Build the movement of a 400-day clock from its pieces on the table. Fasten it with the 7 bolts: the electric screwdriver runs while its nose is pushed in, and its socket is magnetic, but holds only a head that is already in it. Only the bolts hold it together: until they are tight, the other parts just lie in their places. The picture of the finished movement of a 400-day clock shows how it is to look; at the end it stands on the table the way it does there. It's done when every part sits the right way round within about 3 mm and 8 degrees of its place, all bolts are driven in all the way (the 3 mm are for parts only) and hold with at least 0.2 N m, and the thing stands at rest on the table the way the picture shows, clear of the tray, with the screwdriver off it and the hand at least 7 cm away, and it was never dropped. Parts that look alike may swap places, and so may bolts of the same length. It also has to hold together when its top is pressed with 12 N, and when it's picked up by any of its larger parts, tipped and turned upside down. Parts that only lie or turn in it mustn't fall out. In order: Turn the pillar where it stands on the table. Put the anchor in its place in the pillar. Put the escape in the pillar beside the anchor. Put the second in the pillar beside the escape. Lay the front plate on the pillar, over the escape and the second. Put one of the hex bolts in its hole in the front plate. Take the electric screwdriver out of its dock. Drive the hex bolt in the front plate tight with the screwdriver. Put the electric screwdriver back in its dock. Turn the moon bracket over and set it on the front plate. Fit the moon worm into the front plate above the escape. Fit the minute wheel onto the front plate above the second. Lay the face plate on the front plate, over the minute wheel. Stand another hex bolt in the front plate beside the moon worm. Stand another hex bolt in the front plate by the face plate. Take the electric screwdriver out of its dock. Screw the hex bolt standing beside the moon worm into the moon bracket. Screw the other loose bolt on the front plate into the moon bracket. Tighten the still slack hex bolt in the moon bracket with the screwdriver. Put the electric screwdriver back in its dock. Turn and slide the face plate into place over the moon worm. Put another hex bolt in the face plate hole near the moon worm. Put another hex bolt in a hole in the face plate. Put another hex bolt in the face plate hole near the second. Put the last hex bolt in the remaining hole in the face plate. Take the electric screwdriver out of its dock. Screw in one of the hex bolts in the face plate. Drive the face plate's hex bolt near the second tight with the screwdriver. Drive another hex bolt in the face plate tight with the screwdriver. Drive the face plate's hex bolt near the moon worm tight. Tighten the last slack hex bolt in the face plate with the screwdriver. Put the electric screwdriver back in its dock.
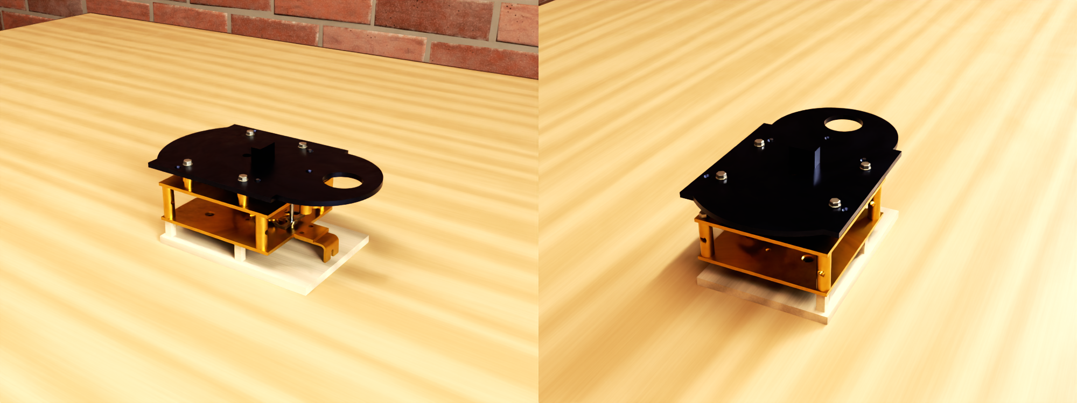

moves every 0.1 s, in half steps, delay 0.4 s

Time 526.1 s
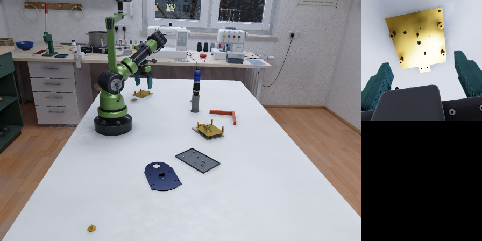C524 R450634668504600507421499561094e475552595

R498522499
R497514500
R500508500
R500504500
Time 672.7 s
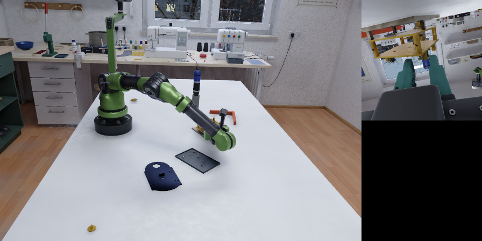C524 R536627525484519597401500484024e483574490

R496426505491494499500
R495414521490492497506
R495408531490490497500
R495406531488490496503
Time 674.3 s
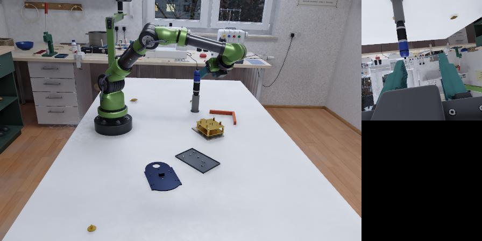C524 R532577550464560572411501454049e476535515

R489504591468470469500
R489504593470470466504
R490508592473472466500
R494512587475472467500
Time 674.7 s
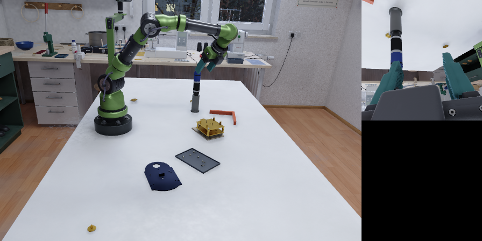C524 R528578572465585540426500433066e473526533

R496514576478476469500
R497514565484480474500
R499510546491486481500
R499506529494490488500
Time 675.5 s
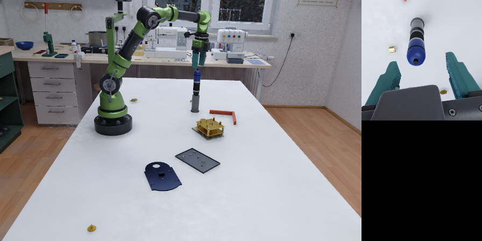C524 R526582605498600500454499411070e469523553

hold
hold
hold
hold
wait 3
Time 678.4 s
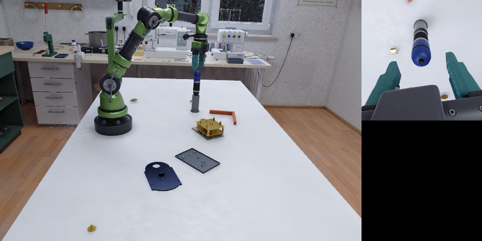C524 R526586606500600499455499411072e470524553

R500546500
R500536500
R500526500
R500518500
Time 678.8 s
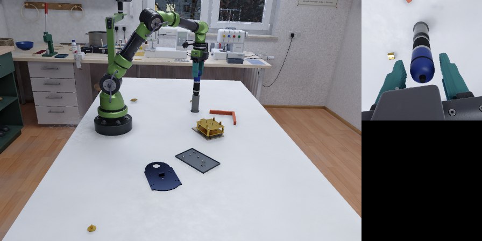C524 R526598606499600499455499411052e473526552

R500510500500500500503
hold
hold
R500500500500500500460
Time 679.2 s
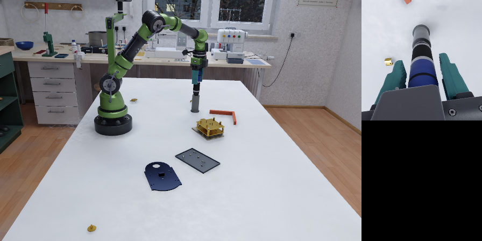C524 R526605606499600499455499411052e475527552

R500500500500500500460
R500500500500500500460
hold
hold
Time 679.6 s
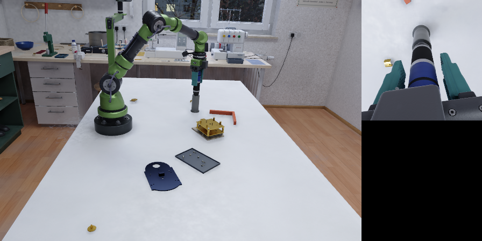C524 R526606606499600499455499411055e475527552

hold
hold
R500500500500500500460
R500500500500500500465
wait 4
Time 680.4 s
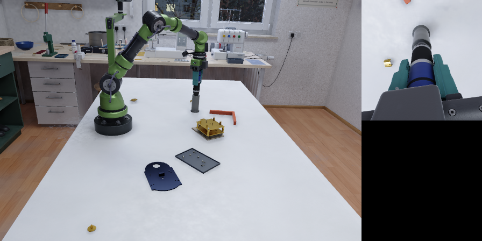C524 R526606606499600499455499411035e475527552

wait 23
R500498500
R500492500
R499480502
R499460502
R500442500
R501428498
R501424498
R501424498
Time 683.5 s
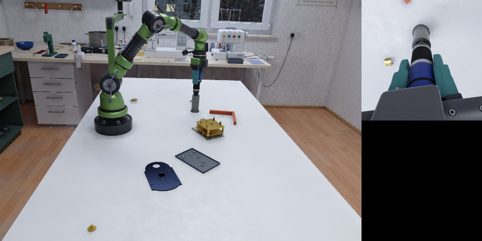C524 R526602606499600499455499411035e474526552

R502432487500504500500
R504450456500510500500
R508466427500516500500e475482467
R511478414500520500500
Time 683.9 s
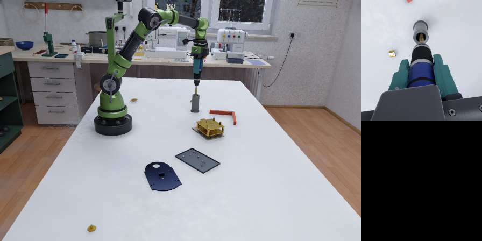C524 R526586606499600499455499411035e470524553

R512486408500522500500
R516492400498524499500
R518494397500524500500
R516496400500524500500
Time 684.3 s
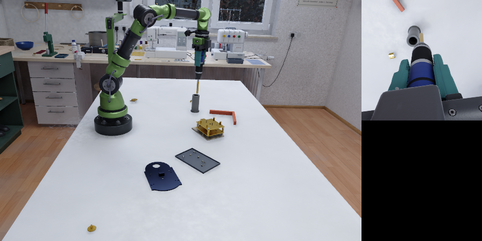C524 R527578593499600500446499416035e464520548

R514496402498524499500
R513496401498522499500
R514498399499522502500
R514502399499524502500
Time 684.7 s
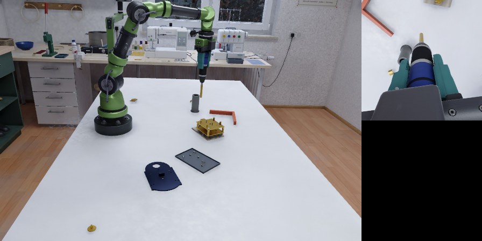C524 R531577571500600500432500427035e459518542

R513508401500524500500
R512518405500522500500
R512526415500520500500e510508470
R510530428498516499500
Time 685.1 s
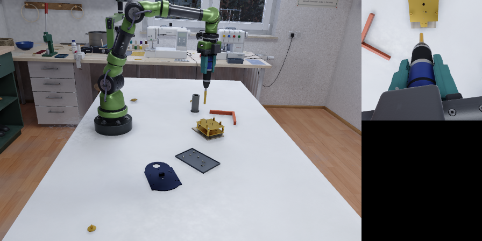C524 R534577549499600499420499440035e457518538

R508530441500512500500
R505520459500510500500
R503510475
hold
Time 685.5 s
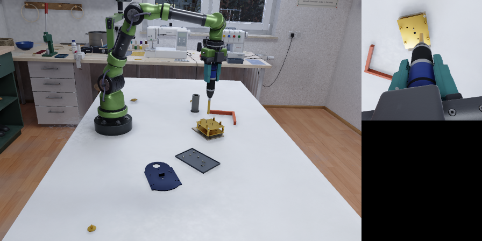C524 R536583530499600500412499453035e459519532

hold
hold
hold
hold
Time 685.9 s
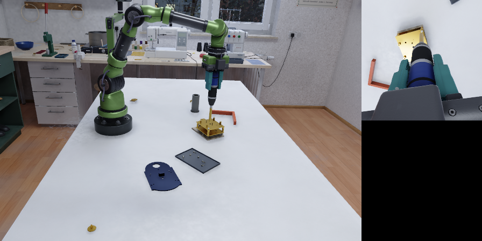C524 R537586524499600500410499457035e460520530

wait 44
R500504500
R497516500
R497524500
R497526500
R497518500
R497506500
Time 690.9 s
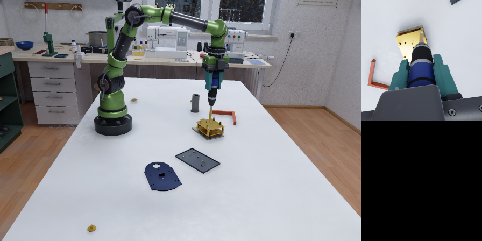C524 R537587524500600500410499457035e460520530

hold
hold
hold
hold
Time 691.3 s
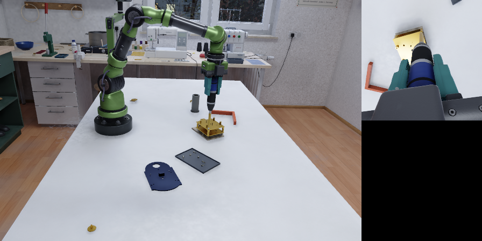C524 R536592524499600500410499457035e461520530

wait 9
R502498501
hold
hold
hold
hold
hold
hold
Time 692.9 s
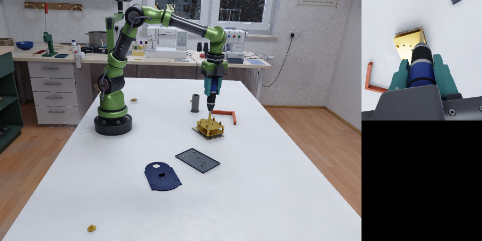C524 R536592525499600500410499457035e461520530

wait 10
R500500500
R500502500
R500502500
R500502500
R500504500
R500504500
R499504502
hold
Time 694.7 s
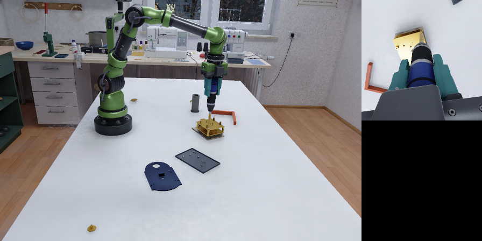C524 R536593525500600500410499457035e461520530

R499504502
hold
hold
hold
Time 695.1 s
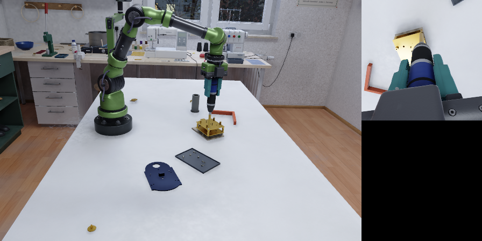C524 R536593524500600499410499457035e461520530

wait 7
R499506502
R500508500
R500510500
R500512500
R499512502
R499512502
R499514502
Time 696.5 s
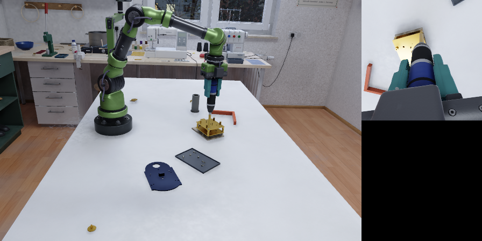C524 R536594524500600499410499457035e461520530

hold
hold
hold
R499516502
hold
hold
R499518502
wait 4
R499520502
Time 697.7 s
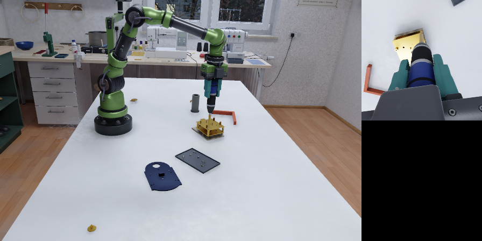C524 R537594524500600498410499457035e461520530

hold
hold
R499522502
hold
hold
hold
hold
R499524502
hold
hold
hold
R499526502
hold
R500498500500500500500
R500498500503500500500
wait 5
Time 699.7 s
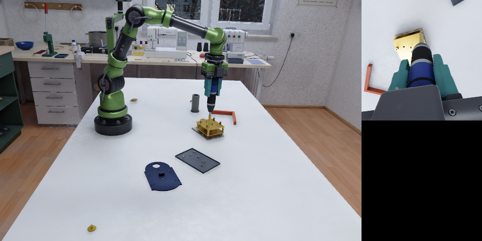C524 R537593524499600499410499457035e461520530

hold
hold
hold
hold
R499504502
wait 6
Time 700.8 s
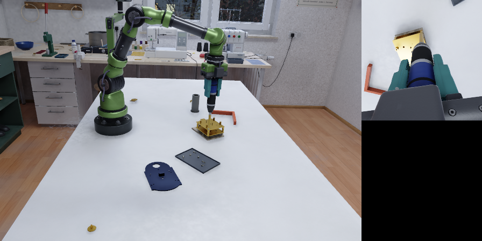C524 R536593524500600499410499457035e461520530

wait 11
R500502503
R499500502
R499494502
R499488502
R502480501
R503476500
R501476498
R500476500
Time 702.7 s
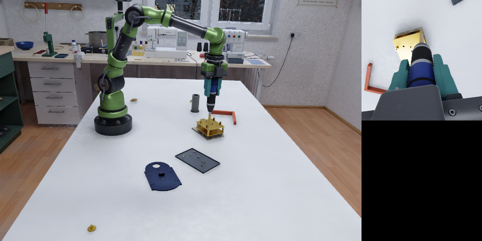C524 R536592525500600500410499457035e461520530

R499480502
R500486503
R500492500
R500496500
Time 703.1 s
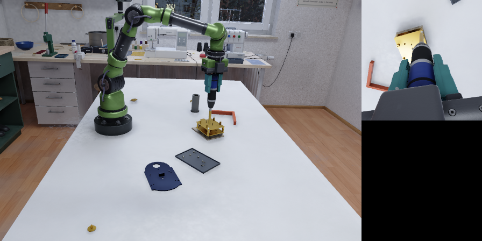C524 R536588525500600500410499457035e460520531

hold
hold
hold
hold
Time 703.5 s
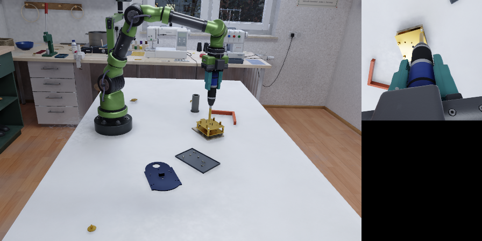C524 R536586525500600500410499457035e460519531

hold
hold
hold
hold
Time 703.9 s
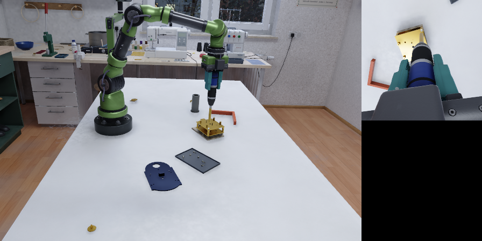C524 R536586525500600500410499457035e460519531

hold
hold
hold
hold
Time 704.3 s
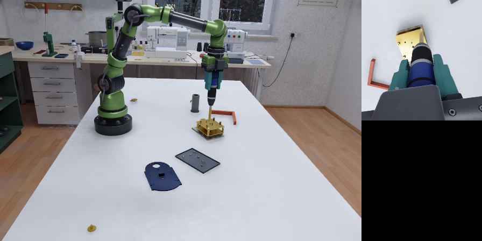C524 R536586525500600500410499457035e460519531

hold
hold
hold
hold
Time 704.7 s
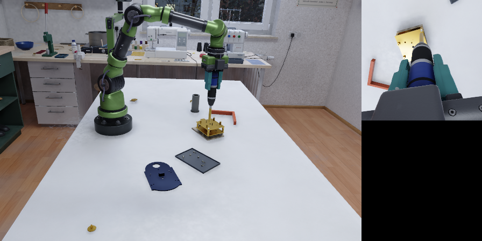C524 R536586525500600500410499457035e460519531

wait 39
R500506500
R500516497
R499524494
R499524494
R500516497
hold
hold
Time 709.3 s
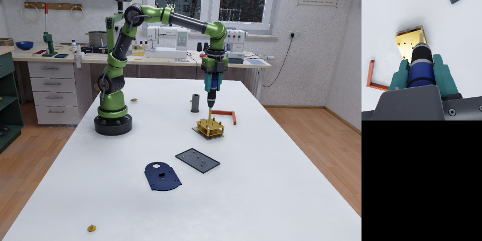C524 R536589524500600500410500457035e460520531

R500498500
R500498500498500499500
hold
hold
hold
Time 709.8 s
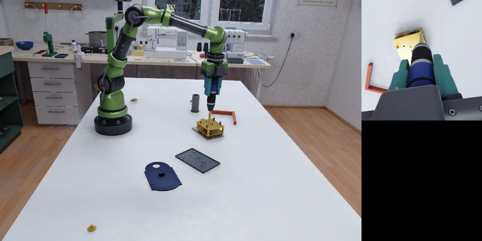C524 R536592524500600500410499457035e461520530

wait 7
R500498503
hold
hold
hold
hold
hold
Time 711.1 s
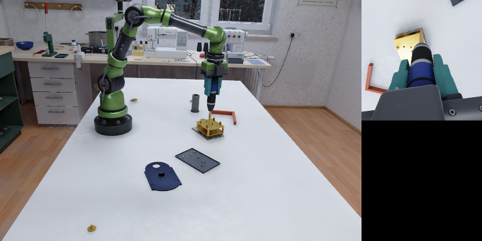C524 R536592524500600499410500457035e460520531

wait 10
R500500500
hold
R502502501
R502504501
R500504500
R500502500
R500502500
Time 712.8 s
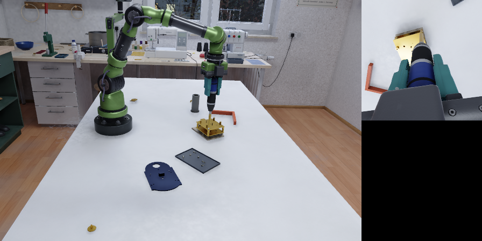C524 R536592524500600499410500457035e461520531

hold
R499502502
hold
R500502503
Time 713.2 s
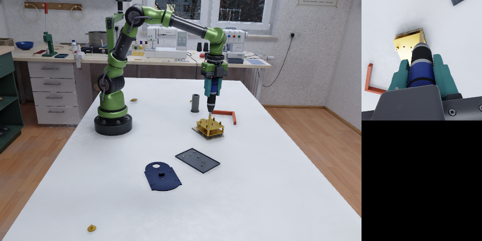C524 R537593524500600499410499457035e461520531

R499502504
hold
R499500504
R498502506
